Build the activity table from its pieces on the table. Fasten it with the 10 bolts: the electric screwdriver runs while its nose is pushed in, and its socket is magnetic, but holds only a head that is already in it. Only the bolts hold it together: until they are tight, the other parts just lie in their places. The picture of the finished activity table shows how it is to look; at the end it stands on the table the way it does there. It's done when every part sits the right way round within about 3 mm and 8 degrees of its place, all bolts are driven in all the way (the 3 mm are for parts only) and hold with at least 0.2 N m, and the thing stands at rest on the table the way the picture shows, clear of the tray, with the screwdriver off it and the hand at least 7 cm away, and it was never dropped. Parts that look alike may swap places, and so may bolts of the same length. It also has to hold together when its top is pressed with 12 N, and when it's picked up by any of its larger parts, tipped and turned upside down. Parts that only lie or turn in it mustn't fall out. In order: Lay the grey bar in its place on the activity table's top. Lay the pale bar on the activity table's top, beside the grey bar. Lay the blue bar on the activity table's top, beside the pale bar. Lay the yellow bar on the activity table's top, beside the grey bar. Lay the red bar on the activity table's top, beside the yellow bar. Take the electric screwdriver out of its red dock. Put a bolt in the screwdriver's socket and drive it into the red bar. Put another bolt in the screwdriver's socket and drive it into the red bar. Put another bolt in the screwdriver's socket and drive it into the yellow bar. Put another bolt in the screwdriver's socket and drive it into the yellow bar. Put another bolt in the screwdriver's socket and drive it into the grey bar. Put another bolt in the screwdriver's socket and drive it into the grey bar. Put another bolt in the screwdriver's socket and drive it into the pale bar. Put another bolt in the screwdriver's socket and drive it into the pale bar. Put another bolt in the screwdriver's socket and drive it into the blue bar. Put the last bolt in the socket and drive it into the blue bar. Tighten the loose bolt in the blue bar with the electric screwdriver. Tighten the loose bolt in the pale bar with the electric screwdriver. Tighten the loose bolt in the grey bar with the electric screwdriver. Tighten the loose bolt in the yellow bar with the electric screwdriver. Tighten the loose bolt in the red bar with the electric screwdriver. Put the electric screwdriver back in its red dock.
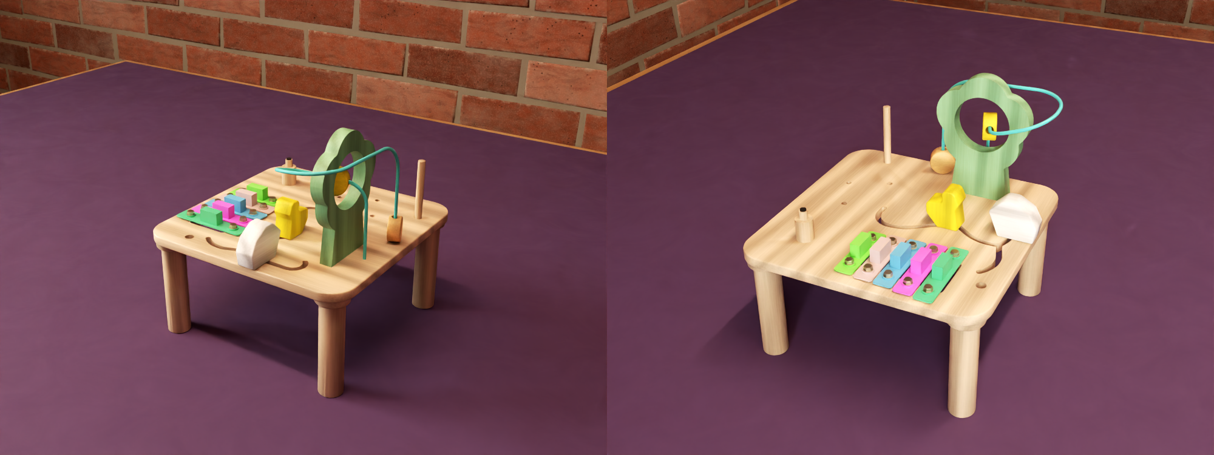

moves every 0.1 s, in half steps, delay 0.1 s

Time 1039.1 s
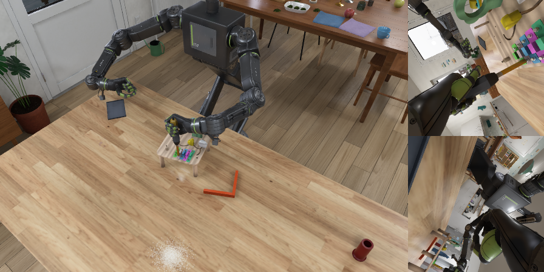C545 R405747567569512428572501569000t517539606i519551608m506543570r490541562l478540556e385713645 L454722470413532462538493408000t565404579i521470571m505472560r489473554l473467561e548719522

hold
hold
hold
hold
hold
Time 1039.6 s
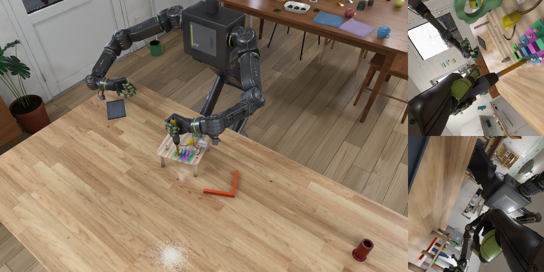C545 R405747567569512428572501569000t517539606i519551608m506543570r490541562l478540556e385713645 L454722470413532462538493408000t565404579i521470571m505472560r489473554l473467561e548719522

hold
hold
hold
hold
hold
